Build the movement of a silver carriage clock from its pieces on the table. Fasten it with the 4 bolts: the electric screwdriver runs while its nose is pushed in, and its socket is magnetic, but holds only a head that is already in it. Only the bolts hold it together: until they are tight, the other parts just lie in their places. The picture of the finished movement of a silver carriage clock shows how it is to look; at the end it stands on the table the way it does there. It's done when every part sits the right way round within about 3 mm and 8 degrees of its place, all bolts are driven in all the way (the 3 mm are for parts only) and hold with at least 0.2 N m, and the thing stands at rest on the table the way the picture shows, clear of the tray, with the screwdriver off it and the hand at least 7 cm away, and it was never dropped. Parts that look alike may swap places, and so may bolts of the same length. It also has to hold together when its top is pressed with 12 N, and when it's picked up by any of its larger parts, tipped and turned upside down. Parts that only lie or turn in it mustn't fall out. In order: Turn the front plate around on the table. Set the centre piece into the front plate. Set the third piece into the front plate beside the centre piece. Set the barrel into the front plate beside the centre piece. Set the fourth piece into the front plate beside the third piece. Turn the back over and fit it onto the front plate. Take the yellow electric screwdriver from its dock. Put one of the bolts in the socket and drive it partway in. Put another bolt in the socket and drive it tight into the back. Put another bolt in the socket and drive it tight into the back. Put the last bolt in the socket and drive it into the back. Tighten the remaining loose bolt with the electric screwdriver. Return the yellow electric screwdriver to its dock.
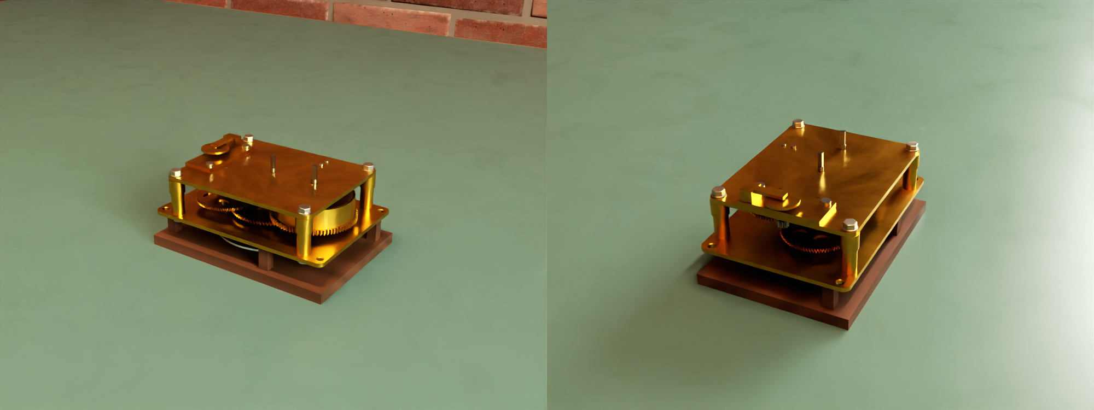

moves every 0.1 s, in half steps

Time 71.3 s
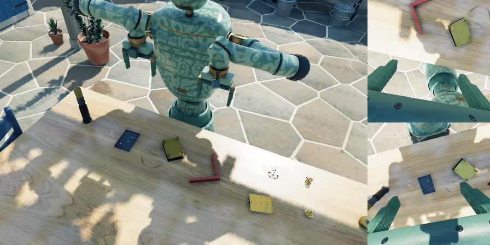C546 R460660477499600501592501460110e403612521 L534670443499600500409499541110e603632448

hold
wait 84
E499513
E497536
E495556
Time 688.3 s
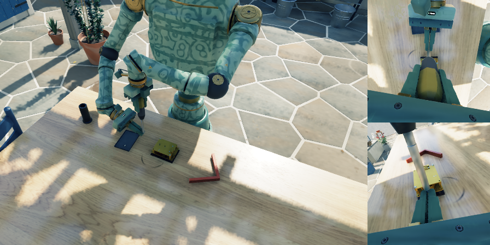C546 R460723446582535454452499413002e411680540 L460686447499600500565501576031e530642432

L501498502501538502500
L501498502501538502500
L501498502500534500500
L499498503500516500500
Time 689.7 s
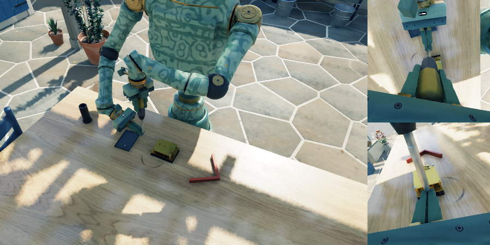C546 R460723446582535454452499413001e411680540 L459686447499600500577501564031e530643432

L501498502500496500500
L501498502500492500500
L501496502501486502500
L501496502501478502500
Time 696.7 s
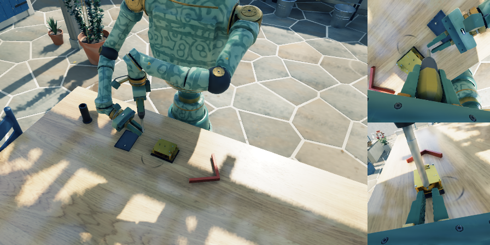C546 R459723447582535454452499413014e411680541 L460684446499600500480500598031e530633429

R500494504501498502497 L505476498501506502500
R504494505501498502507 L514486487502514504500e523510492
R507494501501498502500 L523500479502522505500
R510496502501496502500 L531510471503528507500
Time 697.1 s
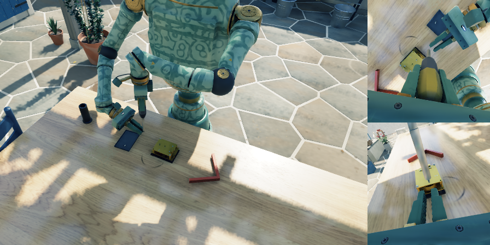C546 R459722448582536455453499412011e410679541 L463682444496600501489499599031e535635427

R510494502501496502500 L534514469502532510500
R510494502501498502500 L534516469502534510500
R510494502501498502497 L536516468500536509500
R510494502501496502500 L534518469500534509500
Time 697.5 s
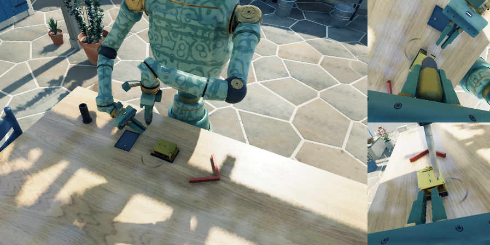C546 R461721448582537457454499411006e409679541 L470686437490599504515498599031e546642426

R510494502501496502500 L534518469500532509500
R510494502501496502500 L532518470500532509500
R508496503501496502494 L530518473500528509500
R508496503501496502500 L520524480501518506500
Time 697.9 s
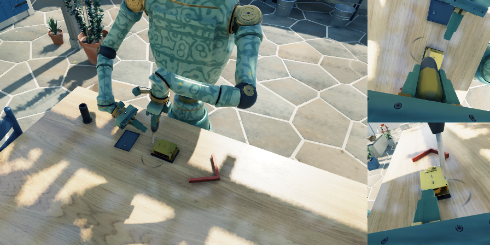C546 R463720448583539460457499410000e409678540 L476690430484598507537499593031e557649427

R510494502501498502500 L509526491499510503500
R510494502501498502500 L504520498
R507496501501498502500 L501512502
R505496502 L501506502
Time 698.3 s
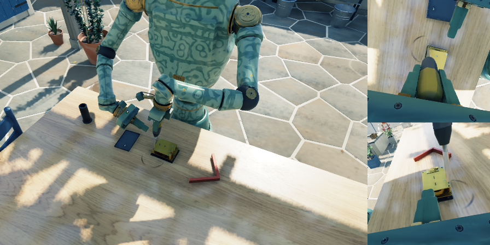C546 R465719449583540462459499409000e408678539 L477695429483598507541500591031e559652428

R503496501500498500500
hold
hold
hold
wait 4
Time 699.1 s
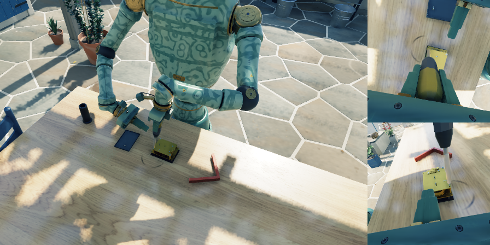C546 R465719449584540463459500409000e408678539 L477695429483598507541500591031e559652428

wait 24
L500498500
L500502500e499510507
L498504501
L499504503
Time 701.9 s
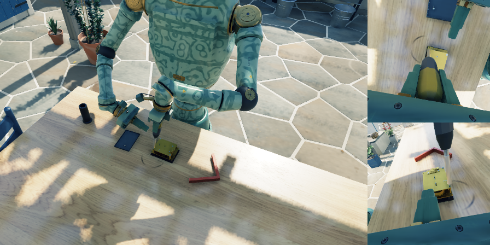C546 R465719449584540463459500409000e408677539 L477696429483598507541500591031e558654430

hold
L501500502
hold
L502498499
L504498498
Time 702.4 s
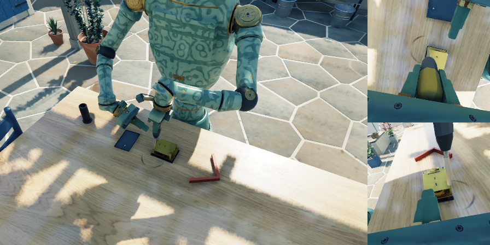C546 R465719449584540463459500409000e408677539 L477697429483598507541500591031e558654430

hold
hold
hold
L496498502498500496500
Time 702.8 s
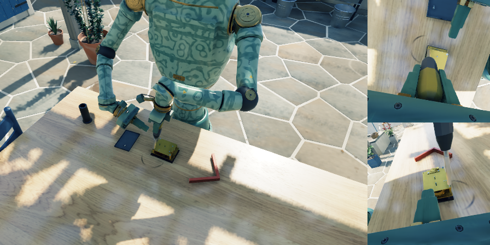C546 R465719449584540463459500409000e408677539 L478697429483598507541500591031e559654430

L493498503498500495500
L491496504498500495500
L492496506496500495500
L492496506495500494500
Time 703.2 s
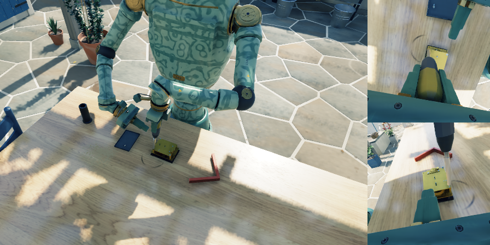C546 R465719449584540463459500409000e408677539 L476697430487599506541500591031e555653429

L491496504497500493500
L491498504498500495500
L492498506498500495500
L492496506498500495500
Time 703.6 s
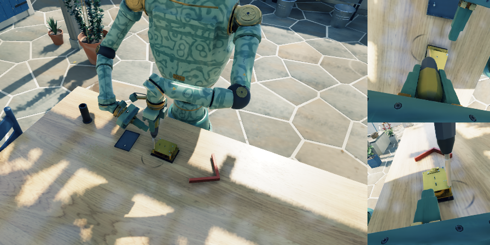C546 R465719449584540463459500409000e408677539 L474697431492600503541500591031e550651429

L492496506497500493500
L491496504497500493500
L491496504498500495500
L493496503498500496500
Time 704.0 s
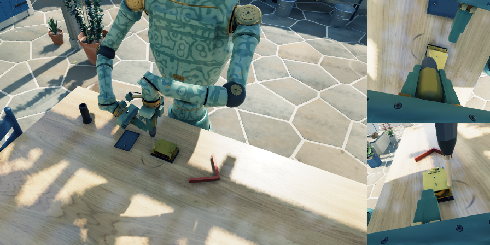C546 R465719449584540463459500409000e408677539 L472697431498600501541500591031e546649429

hold
L501498502
hold
hold
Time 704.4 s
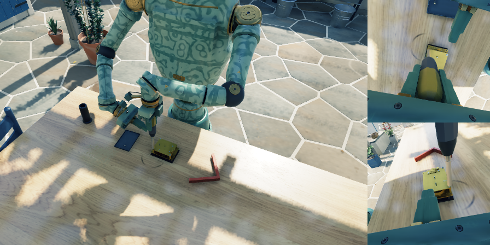C546 R465719449584540463459500409000e408677539 L472697432498600501541500591031e545648429

hold
L499498503
hold
L499498503500500500500
hold
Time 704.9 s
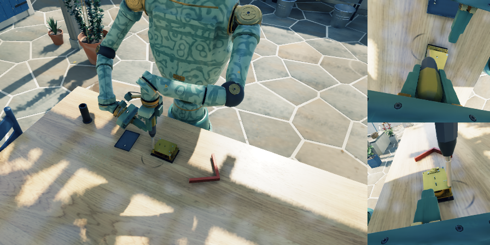C546 R465719449584540463459500409000e408677539 L472697432499600500541500591031e545648429

L501500502
L501504502
L500504500
L501496502
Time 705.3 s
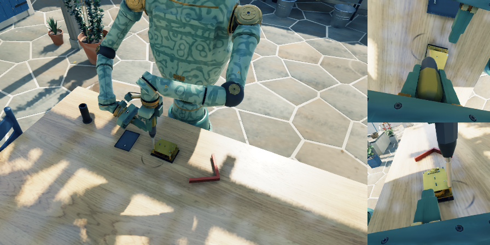C546 R465719449584540463459499409000e408677539 L472698432499600500541500591031e545649429

hold
hold
L500498500
hold
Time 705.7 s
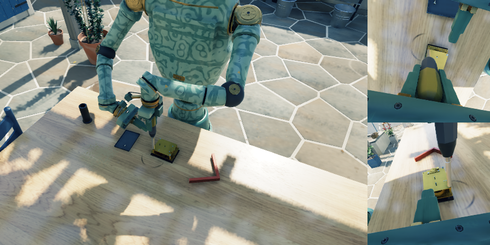C546 R465719449584540463459500409000e408677539 L472698432499600500541500591031e545649429

hold
hold
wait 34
R506500499 L501498502
R512504497 L501500502
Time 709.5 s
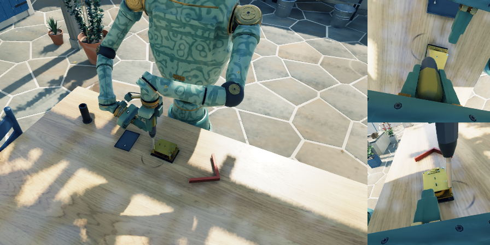C546 R466719448584540463459500409000e408678539 L472698432499600500541500591031e545649429

R520508491 L501504502
R527512488 L499508503
R538516483 L498510501
R544520480 L500510500
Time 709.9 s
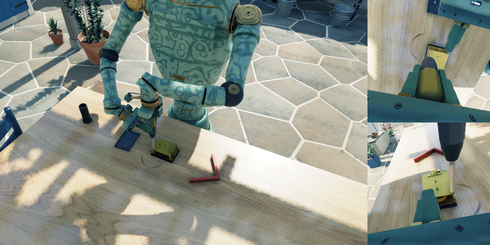C546 R472722445584540463460500409000e412680535 L472698432499600500541500591031e544649430

R547520479
R544520480
R538520483
R528520485 L501508502
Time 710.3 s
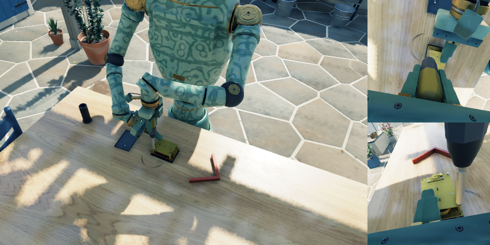C546 R480726442584540463460500409000e419683530 L472699432499600500541500591031e545649430

R516518491
R505518498
R500514500
R498508501
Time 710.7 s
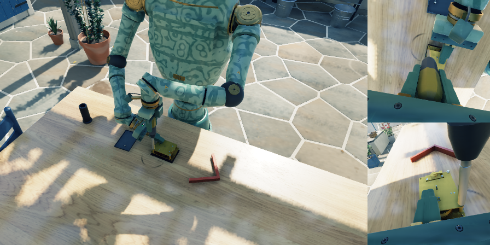C546 R482730440584540463459500409000e422684528 L472699432499600500541500591031e545649430

R500504500
R500502500
L500508500
hold
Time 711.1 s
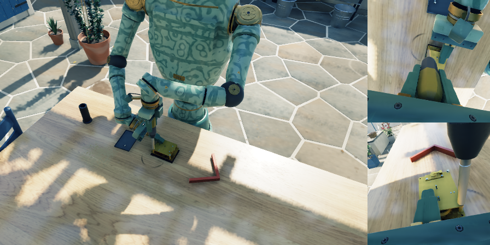C546 R482730440584540463459499409000e422684528 L472699432499600500541500591031e545649430

hold
hold
L501508502
hold
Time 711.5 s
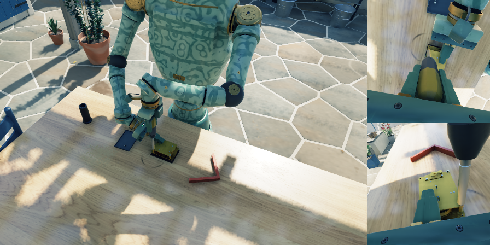C546 R482730440584540463459499409000e422684528 L472699432499600500541500591031e545649430

hold
hold
hold
hold
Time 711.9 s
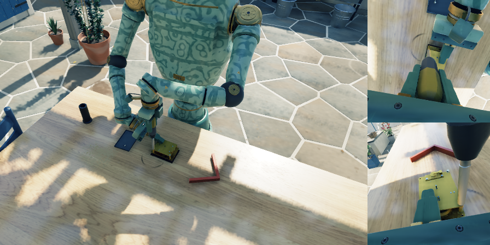C546 R482730440584540463459499409000e422684528 L472699432499600500541500591031e545650430

hold
L501508502
hold
hold
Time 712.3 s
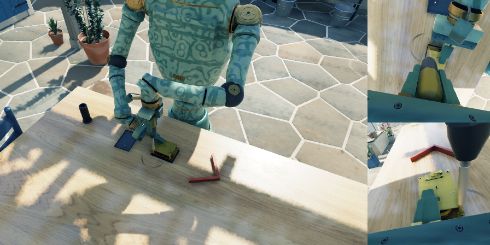C546 R482730440584540463459499409000e422684528 L472699432499600500541501591031e545650430

L500508500
hold
hold
L501508502
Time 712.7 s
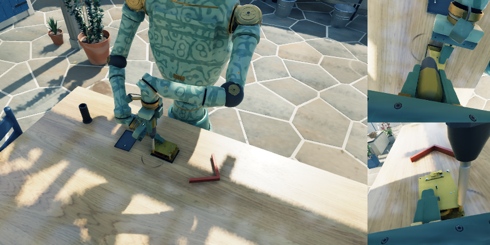C546 R482730440584540462459499409000e422684528 L472699432499600500541500591031e545650430

hold
hold
hold
hold
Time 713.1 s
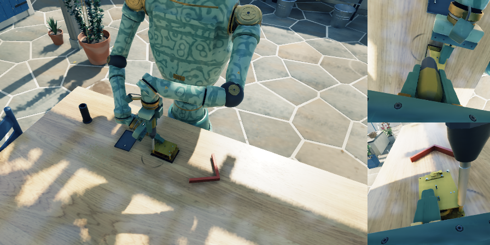C546 R482730440584540463459499409000e422684528 L472700432499600500541500591031e545650430

L500508500
hold
hold
hold
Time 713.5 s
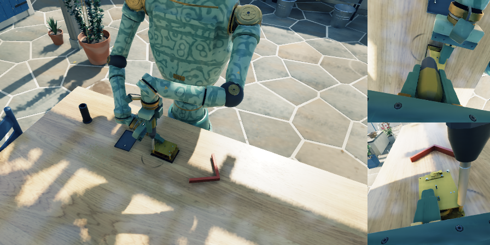C546 R482730440584540462459499409000e422684528 L472700432499600500541500591031e545650430

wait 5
L501506502
L501504502
L501500502
L500498500
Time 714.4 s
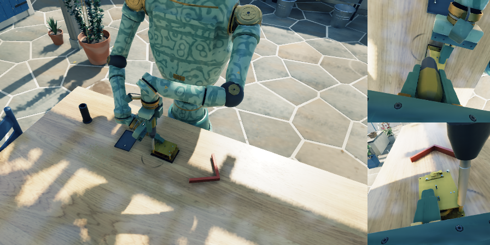C546 R482730440584540463459500409000e422684528 L472699432499600500541500591031e545649430

L500496500
L500494500
L501488502
L501476502
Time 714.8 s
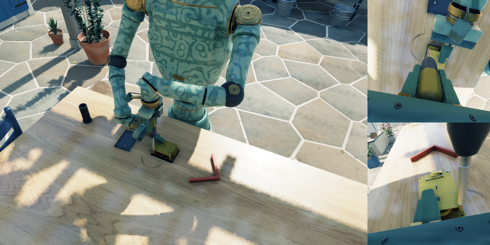C546 R482730440584540463459500409000e422684528 L472698432499600500541500591031e545649429

L498468501
L500472500
L500480500
L500488500
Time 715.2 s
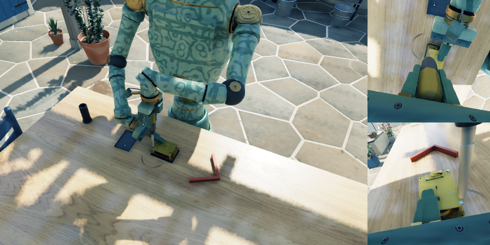C546 R482730440584540463459500409000e422684528 L472693432498600501541500591031e545645428

hold
hold
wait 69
R500494500
R493482503
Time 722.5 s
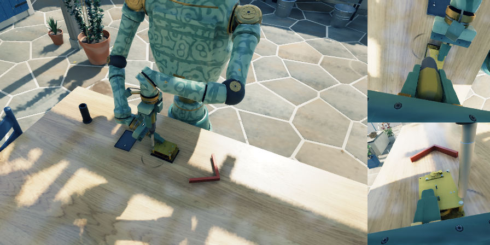C546 R482730440584540463459500409000e422684528 L472693432498600501541500591031e544645428

R477464513
R457450522501500502500 L501496502
R443446524503500507500
R437454522506498517500
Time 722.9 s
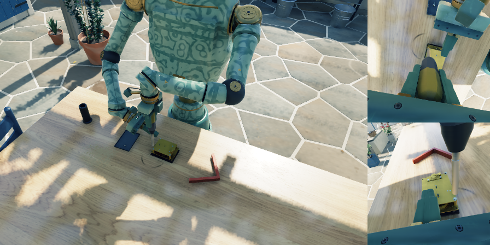C546 R474721444582543463459499409000e412679533 L472692432498600501541500591031e545645428

R439478515512496532500
R439498506516496545514
R440512499520498554506
R438516495523496560493
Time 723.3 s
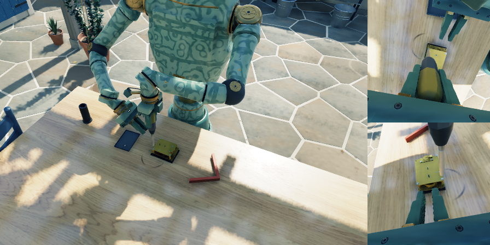C546 R462720445566569471461498408014e401669530 L472692432498600501541500591031e545645428

R434518495524496564500
R434516495525496565500
R435514497527496565500
R439510497525496559500e519478434
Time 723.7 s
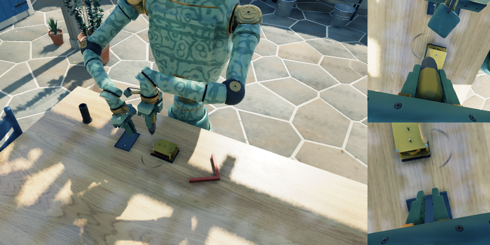C546 R448724444528595487465498406013e399660516 L472692432498600501541500591031e545645428

R455508498517496543496
R480504494511494528500e545536482
R485504496509496520500e585592514
R480510505511500519500e593594521
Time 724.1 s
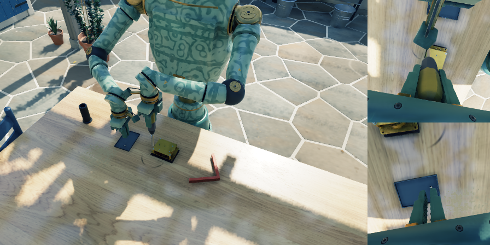C546 R441725443505600497469499405007e409668512 L471692432498600501541500591031e545645428

R474518510512502521500e570556510
R476528506509500520500
R482540504508498518500
R490546502
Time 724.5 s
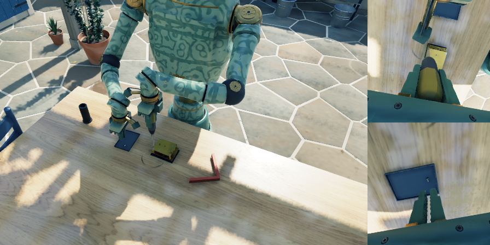C546 R436731444491599504469501405007e419675512 L472692432498600501541500591031e545645428

R496542502
R499532503
R501520502
hold
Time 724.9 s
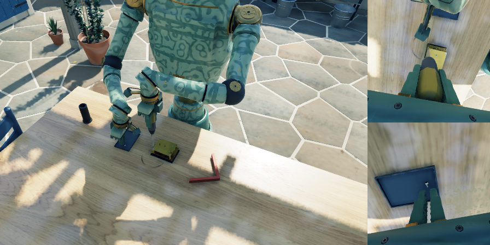C546 R435738444489599505469501405007e421676512 L472692432498600501541500591031e545645428

R501502502
hold
hold
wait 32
R501502502
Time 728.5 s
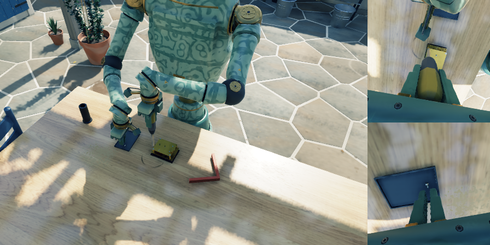C546 R435739444490599505469501405007e421676512 L472692432498600501541500591031e545645428

R499508503
R498516501500498500500
R498518501
R498516501500498500500
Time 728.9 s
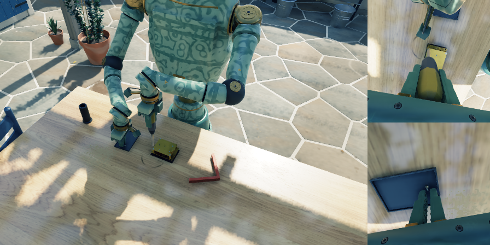C546 R435742444490599505470501405007e421676512 L472692432498600501541500591031e545645428

R499512503
R499508503
R499506503
R500502500
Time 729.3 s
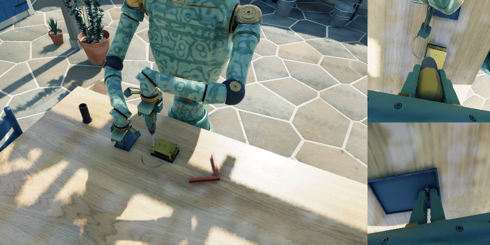C546 R435744444489599505470501405007e422677512 L472692432498600501541500591031e545645428

hold
R500500500500500500493
hold
hold
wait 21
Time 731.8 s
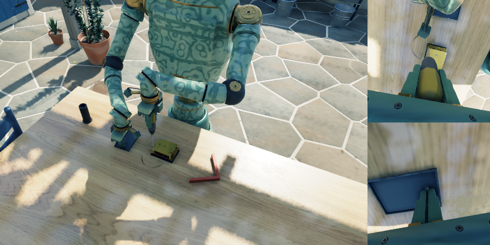C546 R435744444490599505470501405002e422677512 L472692432498600501541500591031e545645428

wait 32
R501494502
R501486502
R500468500
R501452502497500499500
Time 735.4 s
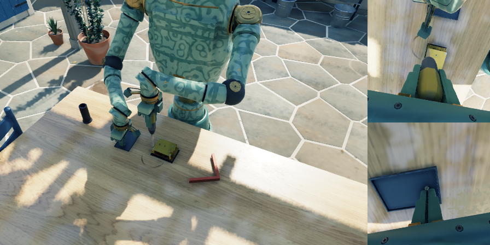C546 R435741444490599505470501405002e421676513 L472692432498600501541500591031e545645428

R504448500489500490500
R510456502479502477500
R515468500468504464500
R520478500462504456500
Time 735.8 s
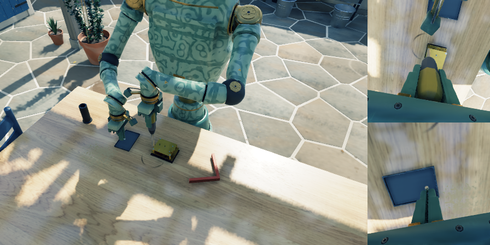C546 R436731444504599490468492406002e415677521 L472692432498600501541500591031e545645428

R520482500458504451500
R519482498458504451500
R519480498458504451500 L500494504499494498500
R520476500457504449500 L496490511499486498500
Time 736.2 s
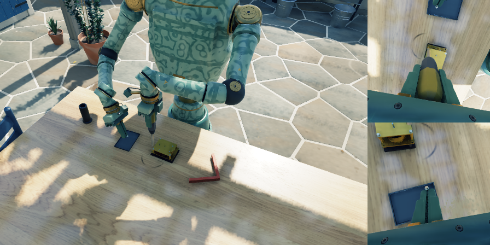C546 R440727444533588465461479410002e411679538 L472692432499600501540500591031e544644428

R517474503457504449500 L491484519500474500500
R515474504460504450500 L486476528500462500500
R516474506462504449500e535520543 L483470534500450500500
R518474510468506449500 L480468538500444500500
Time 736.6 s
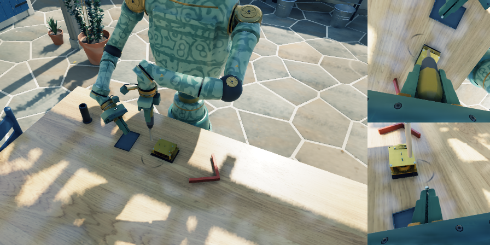C546 R444721445561553441448470420002e415682550 L469688437499600500514500599031e541639427

R531480530489512452500 L480474538500448500500e474474501
R545490546513518457500 L480480533500458500500
R553510544524516465500 L477490528501472502500
R551530530523512474500 L476498520501484502500
